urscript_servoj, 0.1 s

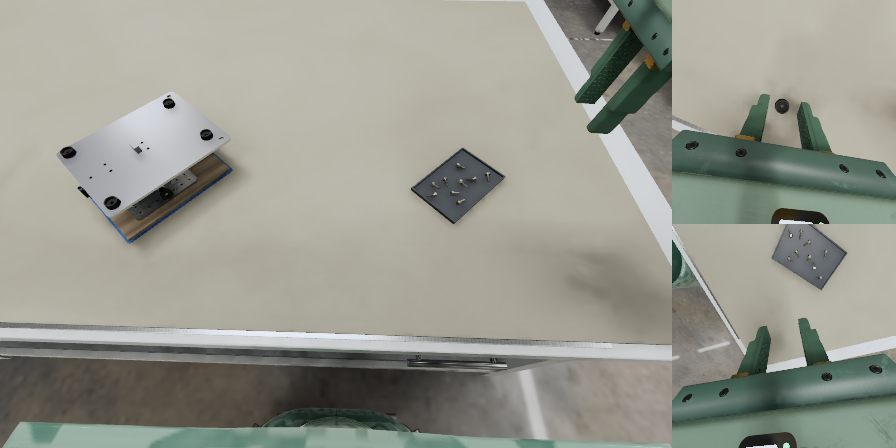R joints 125 56 -90 111 -118 126 -73, 477 -261 234, 0 0 -100, 100 -8 0, 36. L joints 78 87 -86 36 142 -71 -24, 370 813 31, 33 9 -94, 27 -96 0, 36. Torso joints 194. Base. Camera 200 2 450, 51 1 -86, 3 -100 0
servoj([2.1824, 0.9721, -1.5675, 1.9454, -2.0583, 2.2067, -1.2710]) # right
rq_move(172) # right
servoj([1.3550, 1.5142, -1.4973, 0.6241, 2.4845, -1.2323, -0.4200]) # left
rq_move(172) # left
set_torso([0.194])
set_base([0.000, 0.000, 0.0000])

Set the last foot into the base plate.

servoj([1.3099, 1.4924, -1.5113, 0.5964, 2.5339, -1.1976, -0.4606]) # left
